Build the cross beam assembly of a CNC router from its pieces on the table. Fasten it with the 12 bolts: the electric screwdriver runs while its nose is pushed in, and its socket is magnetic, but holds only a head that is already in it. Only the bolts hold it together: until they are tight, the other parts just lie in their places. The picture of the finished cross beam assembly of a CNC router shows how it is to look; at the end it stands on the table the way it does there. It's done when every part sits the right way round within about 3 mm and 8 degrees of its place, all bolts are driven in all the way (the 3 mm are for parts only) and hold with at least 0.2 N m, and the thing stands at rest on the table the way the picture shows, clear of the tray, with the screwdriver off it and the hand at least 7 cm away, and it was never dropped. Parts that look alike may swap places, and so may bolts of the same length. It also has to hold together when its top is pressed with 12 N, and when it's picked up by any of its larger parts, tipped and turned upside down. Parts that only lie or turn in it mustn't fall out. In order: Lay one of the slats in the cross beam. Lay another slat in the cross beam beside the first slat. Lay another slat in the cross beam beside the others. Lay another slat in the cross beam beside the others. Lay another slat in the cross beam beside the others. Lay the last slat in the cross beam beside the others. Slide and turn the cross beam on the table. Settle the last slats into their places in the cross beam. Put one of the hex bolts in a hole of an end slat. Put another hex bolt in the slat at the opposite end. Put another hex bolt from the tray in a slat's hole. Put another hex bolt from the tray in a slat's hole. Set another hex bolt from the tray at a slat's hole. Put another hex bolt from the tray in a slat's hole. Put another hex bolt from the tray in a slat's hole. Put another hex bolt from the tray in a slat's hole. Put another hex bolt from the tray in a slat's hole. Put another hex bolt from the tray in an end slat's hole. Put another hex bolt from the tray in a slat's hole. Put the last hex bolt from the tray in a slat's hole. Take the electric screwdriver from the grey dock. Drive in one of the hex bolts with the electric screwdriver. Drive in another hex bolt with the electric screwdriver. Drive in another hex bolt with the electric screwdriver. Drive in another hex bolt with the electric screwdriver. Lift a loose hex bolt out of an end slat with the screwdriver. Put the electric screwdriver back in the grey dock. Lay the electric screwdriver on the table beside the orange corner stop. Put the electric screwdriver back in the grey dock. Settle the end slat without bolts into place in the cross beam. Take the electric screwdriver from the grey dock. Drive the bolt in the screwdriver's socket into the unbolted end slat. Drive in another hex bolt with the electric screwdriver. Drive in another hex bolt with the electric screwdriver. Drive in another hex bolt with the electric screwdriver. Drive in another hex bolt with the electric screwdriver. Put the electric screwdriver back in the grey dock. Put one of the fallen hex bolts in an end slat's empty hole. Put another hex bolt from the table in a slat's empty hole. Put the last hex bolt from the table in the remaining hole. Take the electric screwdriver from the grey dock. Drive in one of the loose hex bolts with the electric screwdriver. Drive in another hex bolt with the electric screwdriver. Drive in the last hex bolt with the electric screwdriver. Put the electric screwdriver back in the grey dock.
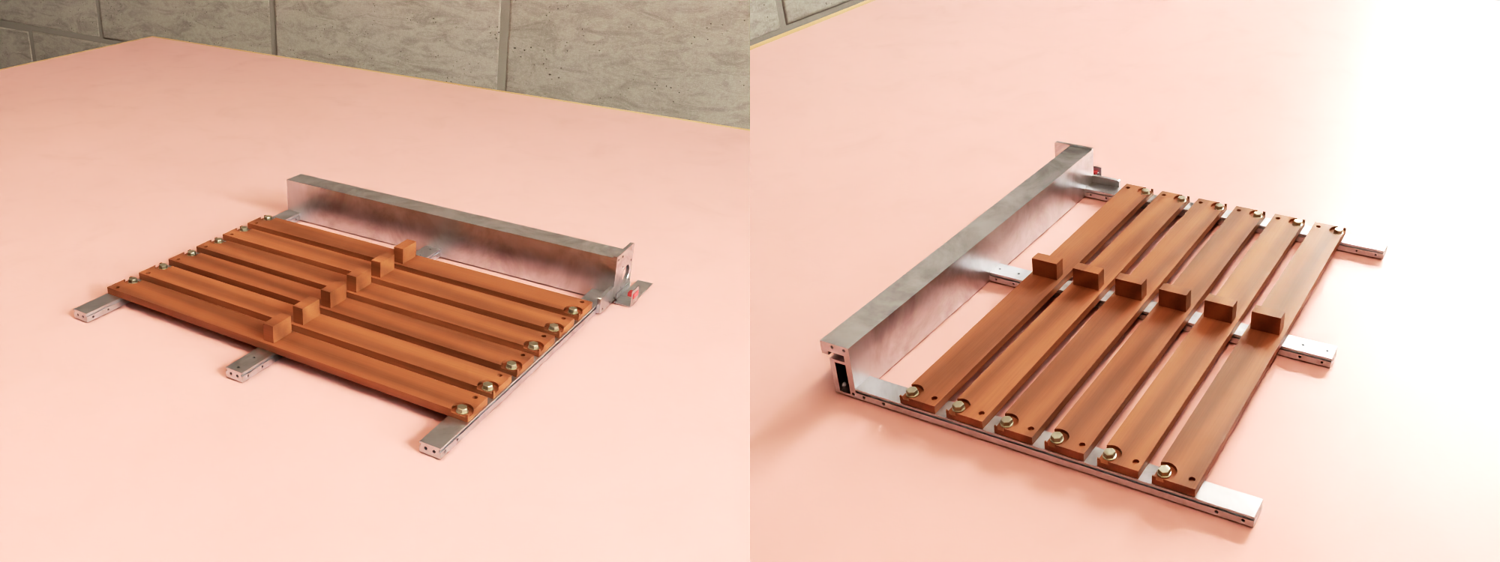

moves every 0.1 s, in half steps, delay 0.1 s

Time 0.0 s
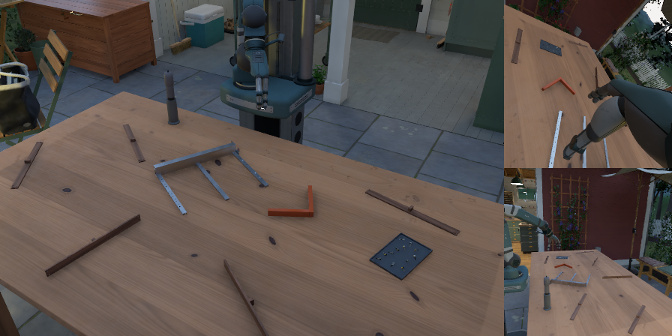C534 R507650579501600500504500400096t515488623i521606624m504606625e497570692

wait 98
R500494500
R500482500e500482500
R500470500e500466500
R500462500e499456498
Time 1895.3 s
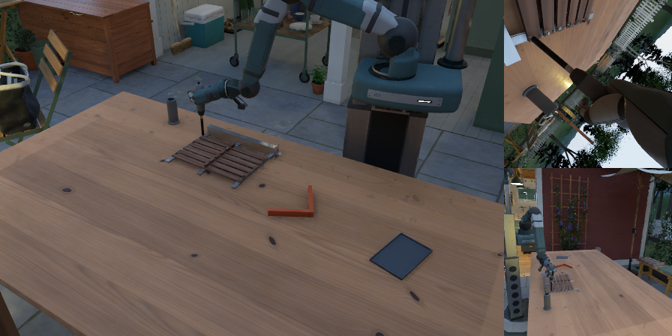C534 R445674641442515580421513440000t535562604i520536569m506535571e529576608

hold
hold
hold
hold
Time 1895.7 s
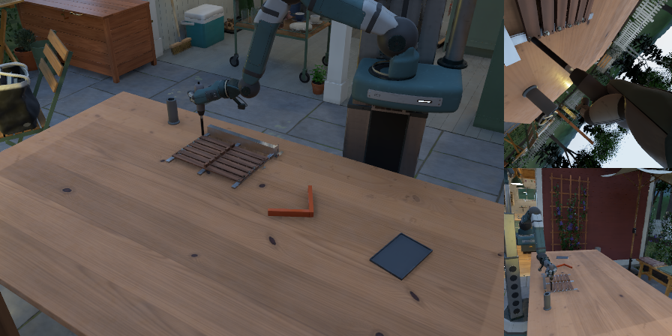C534 R445674641442515580421513440000t535562604i520536569m505535571e529576608

hold
Ri500510490
hold
hold
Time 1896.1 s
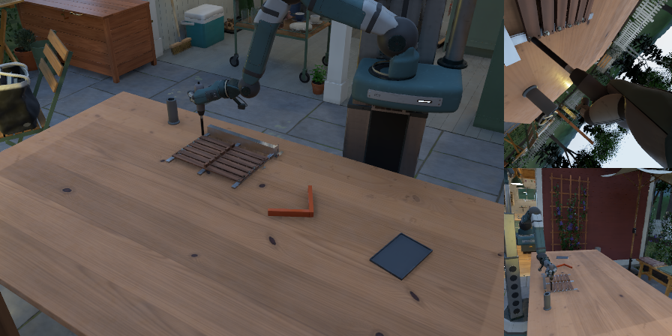C534 R445674641442515580421513440000t535562604i520536569m505535571e529576608

hold
hold
hold
hold
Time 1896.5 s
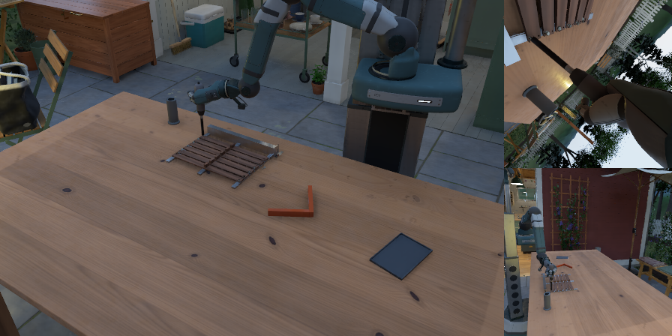C534 R445674641442515580421513440000t535562604i520536569m505535571e529576608

hold
hold
Rm501508484
hold
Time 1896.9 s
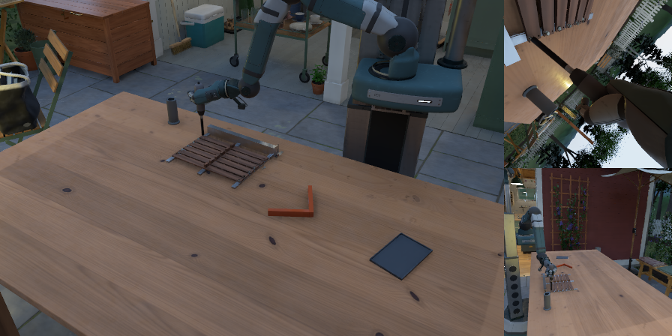C534 R445674641442515580421513440000t535562604i520536569m505535571e529576608

hold
hold
hold
hold
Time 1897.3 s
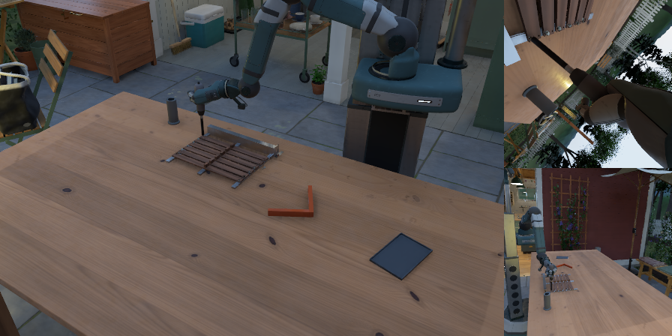C534 R445674641442515580421513440000t535562604i520536569m505535571e529576608

hold
hold
hold
hold
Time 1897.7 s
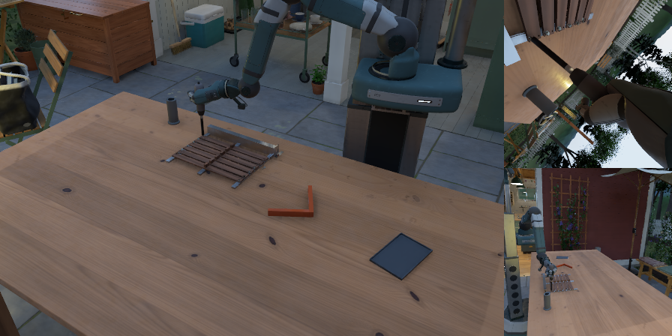C534 R445674641442515580421513440000t535562604i520536569m505535571e529576608

hold
hold
hold
hold
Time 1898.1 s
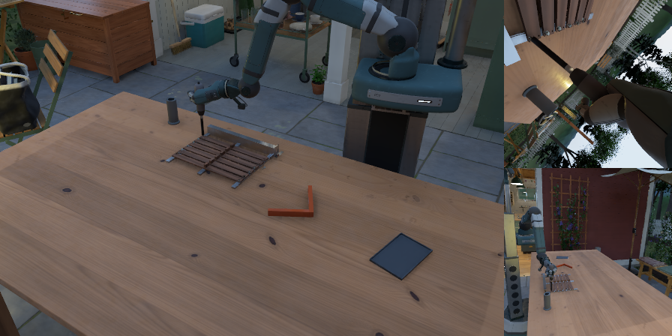C534 R445674641442515580421513440000t535562604i520536569m505535571e529576608

hold
hold
hold
hold
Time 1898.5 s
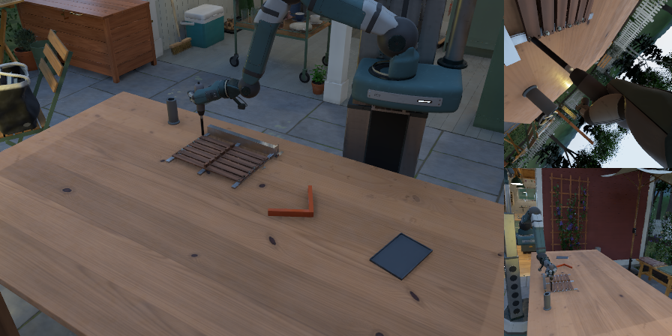C534 R445674641442515580421513440000t535562604i520536569m505535571e529576608

hold
hold
hold
hold
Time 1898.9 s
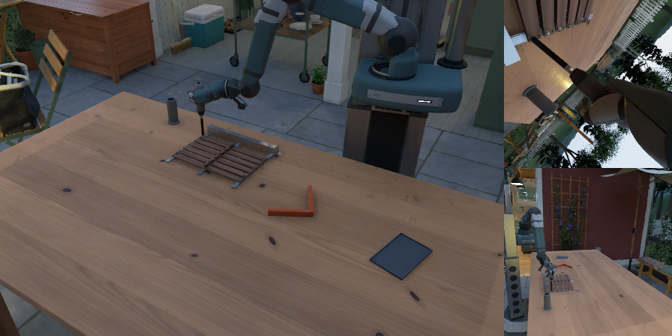C534 R445674641442515580421513440000t535562604i520536569m505535571e529576608

hold
hold
hold
hold
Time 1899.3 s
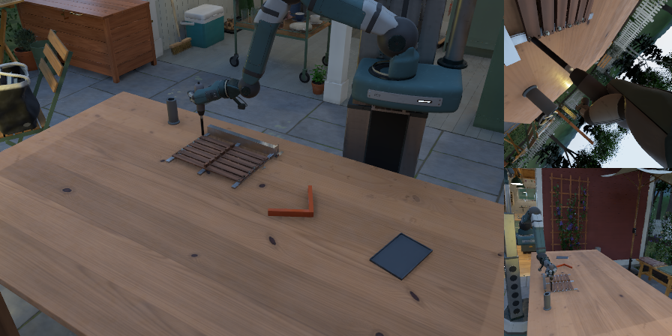C534 R445674641442515580421513440000t535562604i520536569m505535571e529576608

hold
hold
hold
hold
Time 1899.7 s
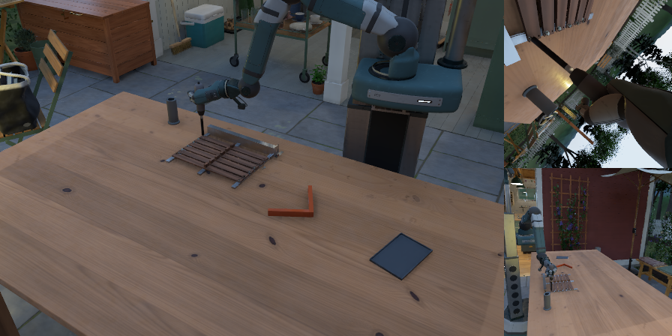C534 R445674641442515580421513440000t535562604i520536569m505535571e529576608

hold
hold
hold
hold
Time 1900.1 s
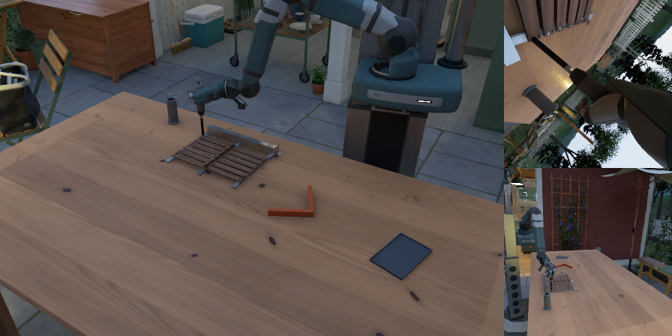C534 R445674641442515580421513440000t535562604i520536569m505535571e529576608

hold
hold
hold
hold
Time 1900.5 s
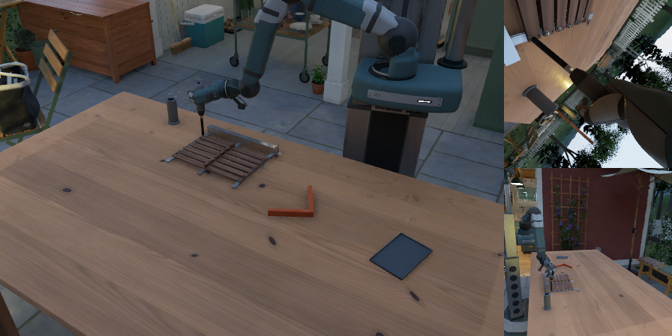C534 R445674641442515580421513440000t535562604i520536569m505535571e529576608

hold
hold
hold
hold
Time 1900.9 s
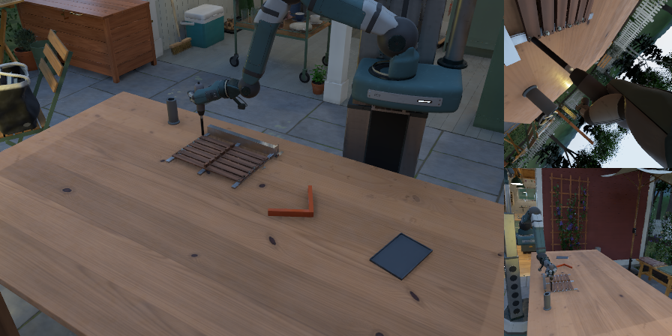C534 R445674641442515580421513440000t535562604i520536569m505535571e529576608

hold
hold
hold
hold
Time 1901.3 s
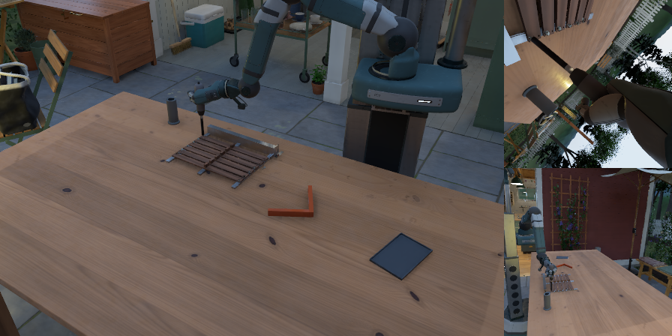C534 R445674641442515580421513440000t535562604i520536569m505535571e529576608

hold
Ri501510490
hold
hold
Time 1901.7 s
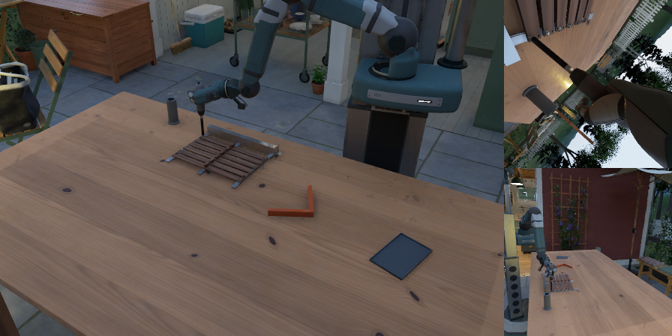C534 R445674641442515580421513440000t535562604i520536569m506535571e529576608

Ri500510490
hold
hold
hold
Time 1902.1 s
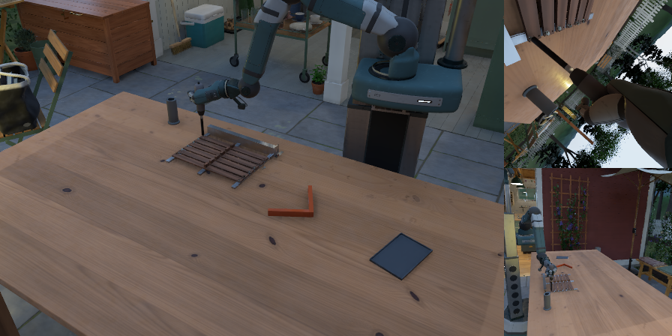C534 R445674641442515580421513440000t535562604i520536569m506535571e529576608

hold
hold
hold
hold
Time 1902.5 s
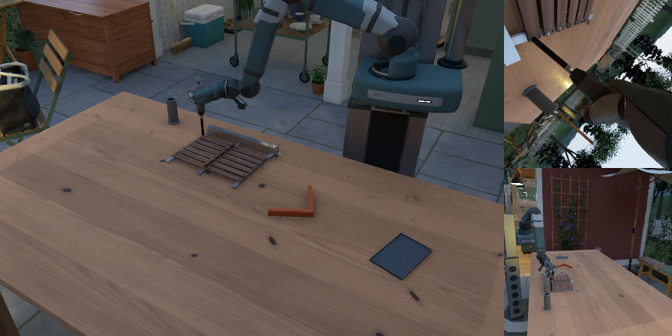C534 R445674641442515580421513440000t535562604i520536569m506535571e529576608

hold
hold
hold
hold
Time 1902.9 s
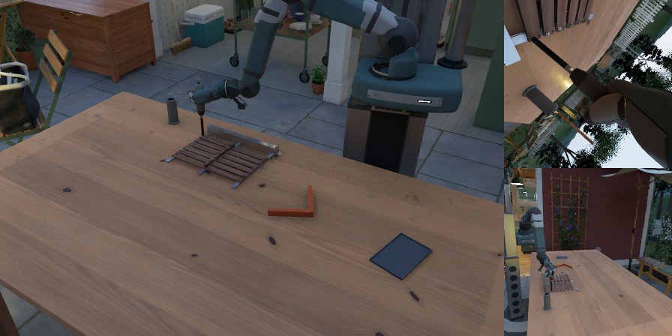C534 R445674641442515580421513440000t535562604i520536569m506535571e529576608

hold
hold
hold
hold
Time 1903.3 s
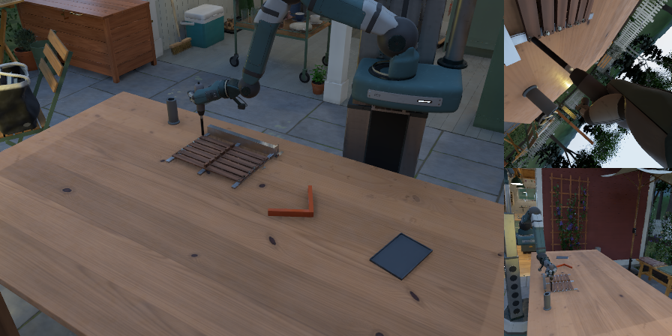C534 R445674641442515580421513440000t535562604i520536569m506535571e529576608

hold
hold
hold
hold
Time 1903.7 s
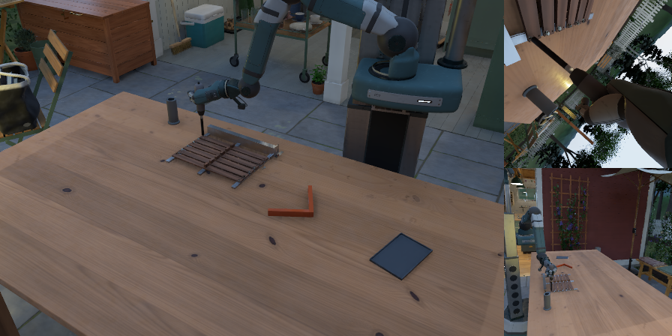C534 R445674641442515580421513440000t535562604i520536569m506535571e529576608

hold
hold
hold
hold
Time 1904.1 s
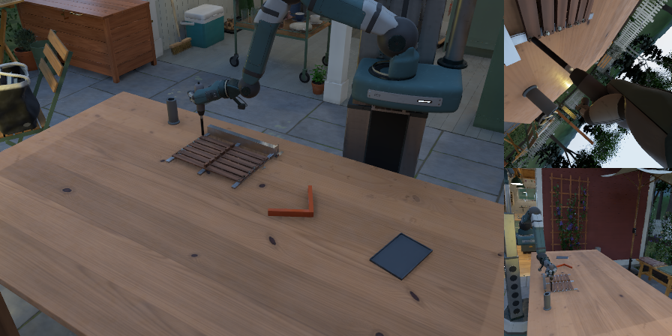C534 R445674641442515580421513440000t535562604i520536569m506535570e529576608

hold
hold
hold
hold
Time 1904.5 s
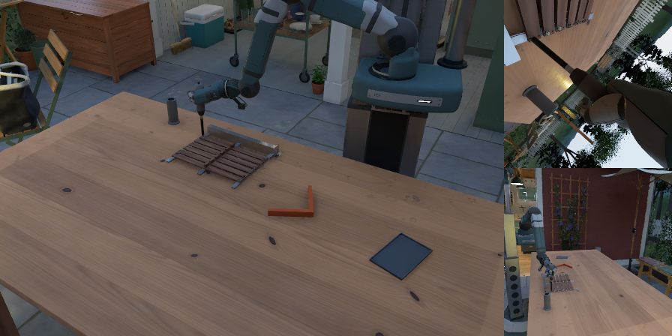C534 R445674641442515580421513440000t535562604i520536569m506535570e529576608

hold
hold
Ri499510490
hold
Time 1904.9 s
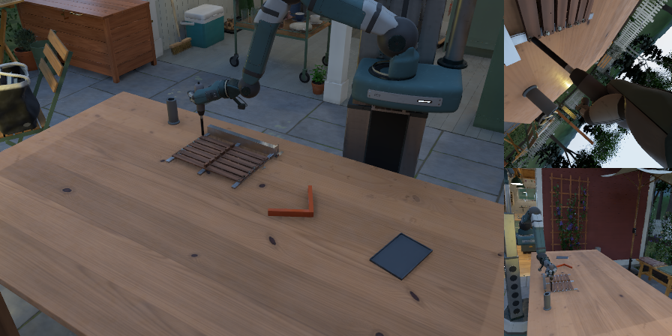C534 R445674641442515580421513440000t535562604i520536569m506535570e529576608

R501500502m500507483
hold
hold
R503498501
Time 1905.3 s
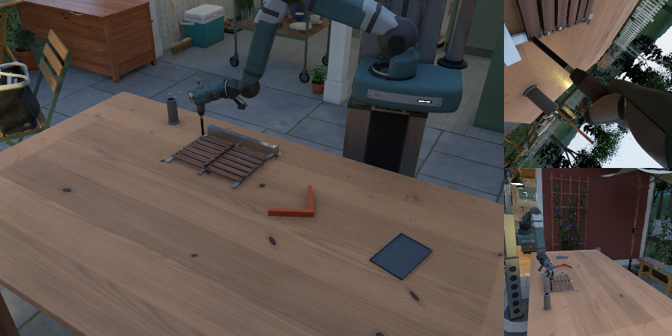C534 R445674641442516580421513440000t535562604i519536569m505535570e529576608

Ri500510490
hold
hold
hold
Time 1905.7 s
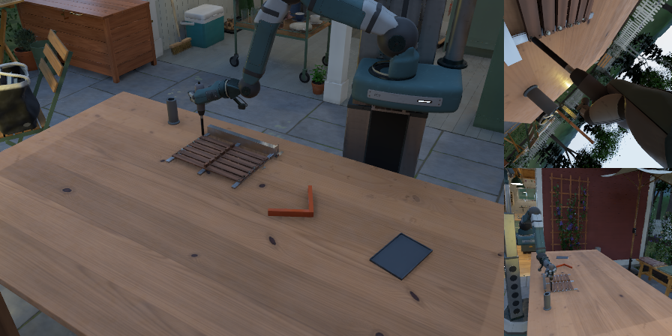C534 R445674642442516580421512440000t535562604i519536569m505535570e529576608

Ri501510489
hold
Rm501508484
hold
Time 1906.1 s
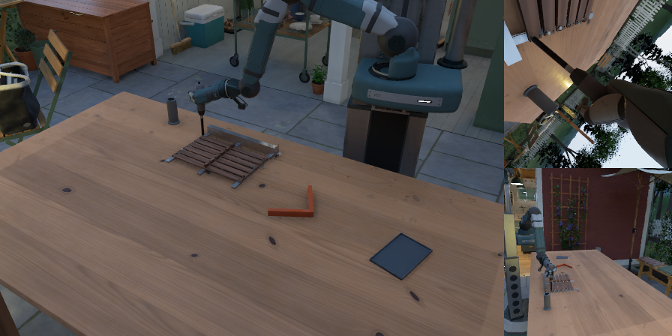C534 R445674642442516580421512440000t535562603i520536569m505535570e529576608

Ri500510490
hold
hold
hold
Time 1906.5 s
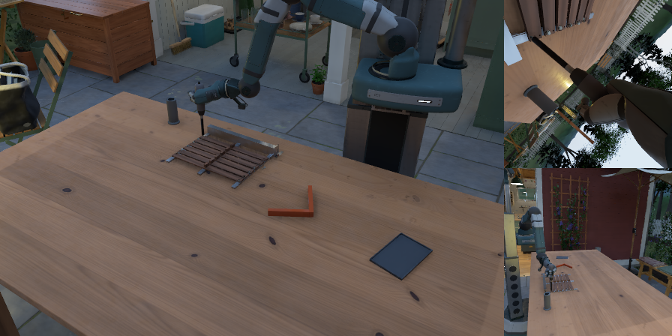C534 R445674642442516580421513440000t535562603i520536569m506535570e529576608

hold
R499500498
hold
R500500500
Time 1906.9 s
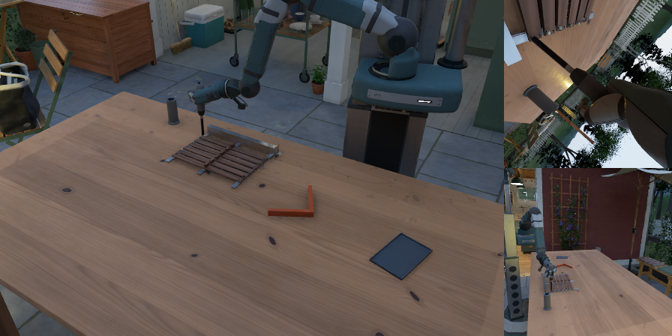C534 R445674642442516580421513440000t535562603i520536569m505535570e529576608

R500500500
R500502500
R502502499
hold
hold
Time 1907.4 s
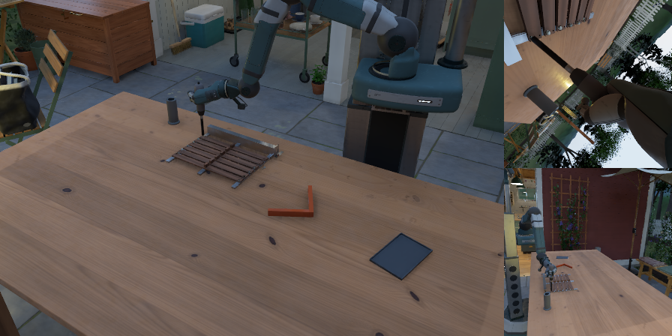C534 R445674642442516580421513440000t535562603i520536569m505535570e529576608

hold
hold
hold
hold
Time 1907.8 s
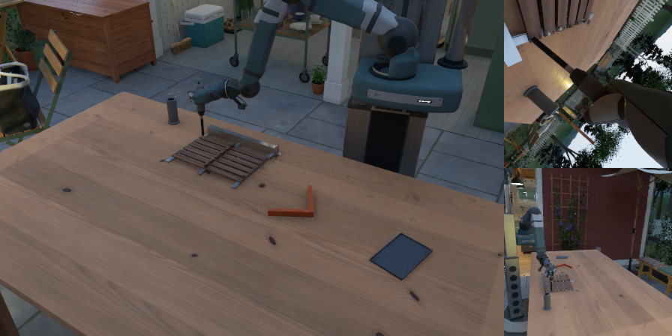C534 R445674642442516580421513440000t535562603i520536569m505535570e529576608

hold
hold
hold
hold
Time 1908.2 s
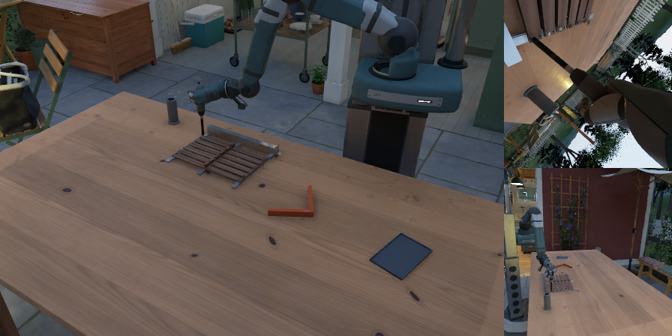C534 R445674641442516580421513440000t535562603i520536569m505535570e529576608

hold
Rm501508485
hold
hold
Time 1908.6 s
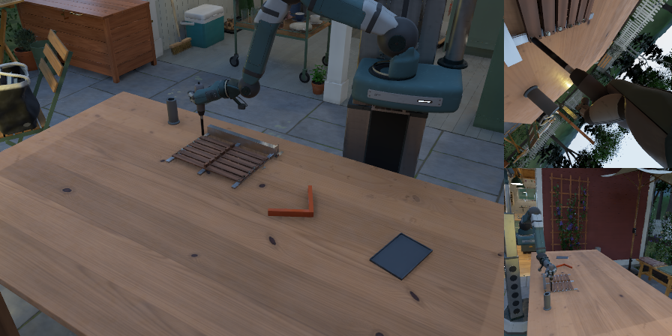C534 R445674641442516580421513440000t535562603i520536569m505535570e529576608

hold
hold
hold
hold
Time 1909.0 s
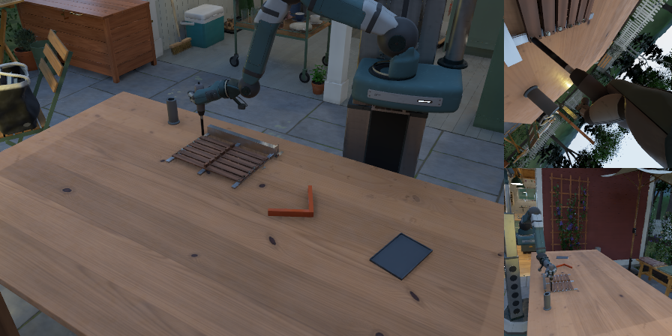C534 R445674641442516580421513440000t535562603i520536569m506535570e529576608

hold
hold
hold
hold
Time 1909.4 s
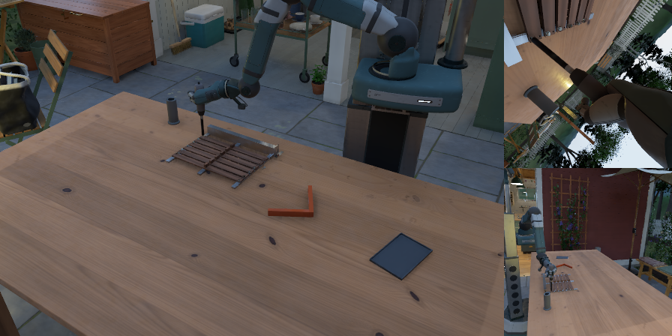C534 R445674642442516580421513440000t535562603i520536569m506535570e529576608

hold
hold
hold
hold
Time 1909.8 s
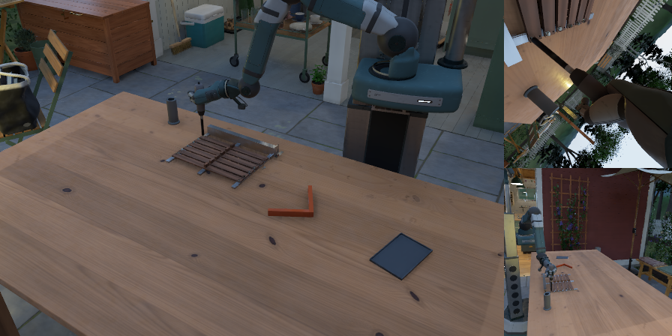C534 R445674642442516580421513440000t535562603i520536569m506535570e529576608

hold
hold
hold
hold
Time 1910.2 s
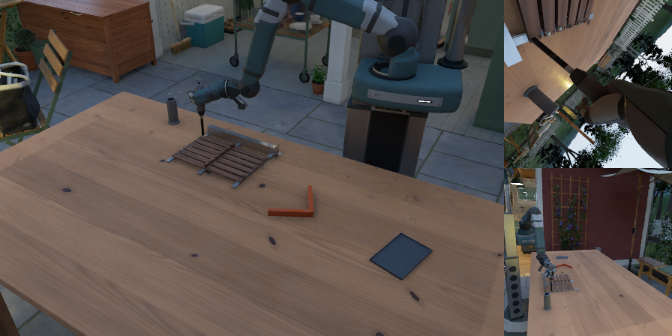C534 R445674642442516580421513440000t535562603i520536569m506535570e529576608

hold
Rm500508485
hold
hold
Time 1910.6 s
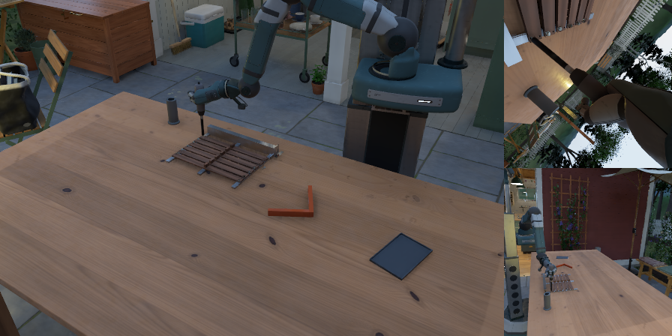C534 R445674641442516580421513440000t535562603i520536569m505535570e529576608

hold
hold
hold
hold
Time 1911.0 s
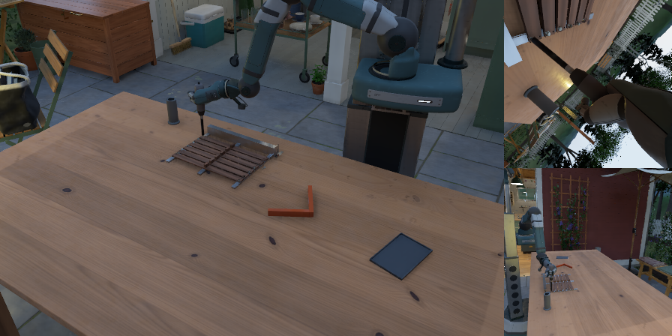C534 R445674641442516580421513440000t535562603i520536569m505535570e529576608

Rm501508485
hold
R500498500
R500496500
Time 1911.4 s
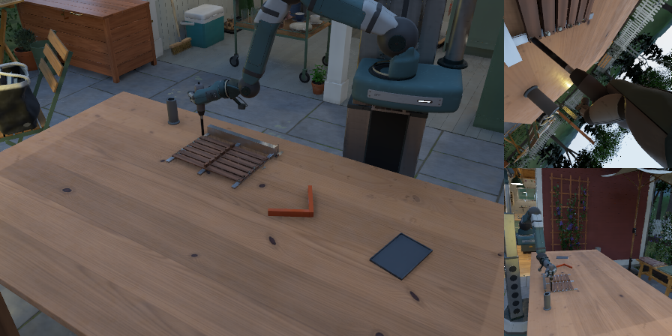C534 R445674642442516580421513440000t535562603i520536569m505535570e529576608

R501496502
Ri501510490
hold
hold
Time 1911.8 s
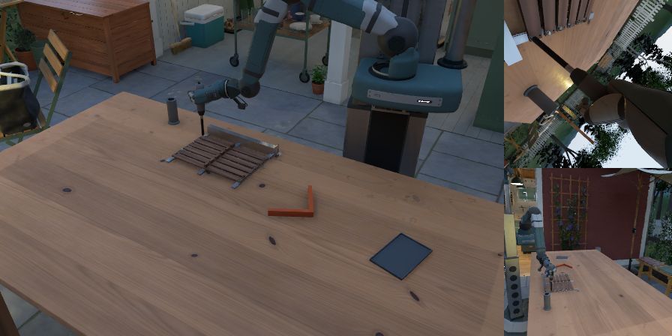C534 R445674642442516580421513440000t535562603i520536569m506535570e529576608

R502500499
R502502499
hold
R500502500i500510490
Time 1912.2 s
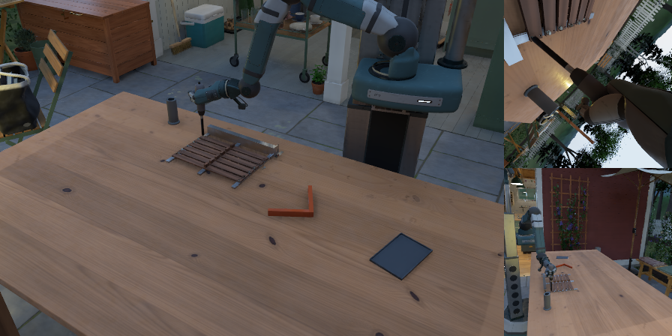C534 R445674642442516580421513440000t535562603i520536569m506535570e529576608

hold
hold
hold
hold
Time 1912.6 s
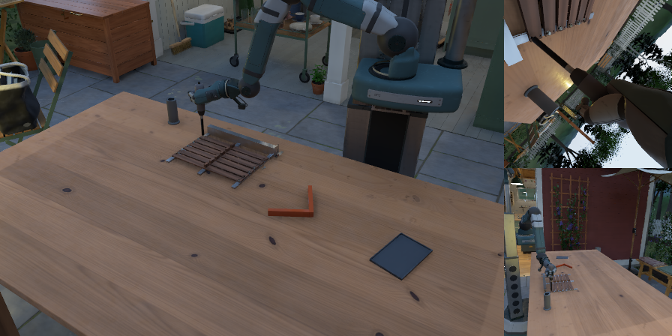C534 R445674642442516580421513440000t535562603i520536569m506535570e529576608

hold
hold
hold
hold
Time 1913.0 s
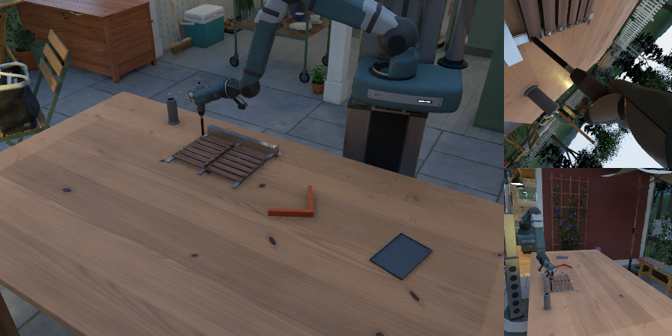C534 R445674642442516580421513440000t535562603i520536569m506535570e529576608

hold
Rm500508484
hold
R500498500
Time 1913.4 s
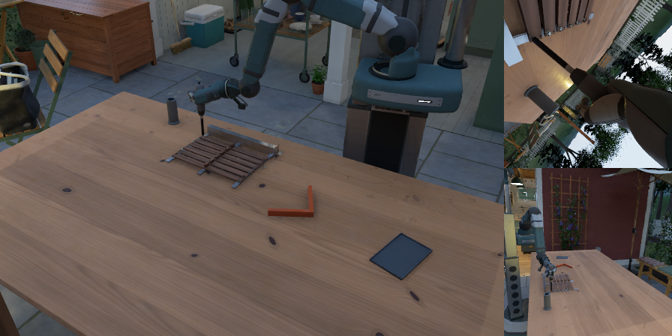C534 R445674642442516580421513440000t535562603i520536569m505535570e529576608

R501496502
Rm501508484
R503496501498500501500
R503498501i500510490
